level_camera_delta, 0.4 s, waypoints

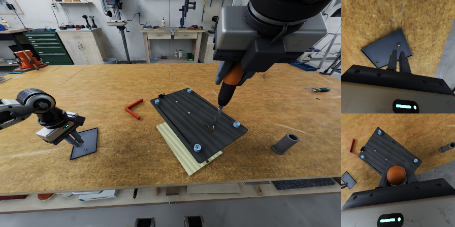R 130 110 236, 8 87 49, 99 0 -15, 34. L -378 399 264, 1 100 0, -28 0 -96, 9. Base. Head -2 42. Camera 452, 0 67 74, 100 0 0

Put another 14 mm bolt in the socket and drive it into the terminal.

R500500499500500500490 L499502500499501501501 E500500
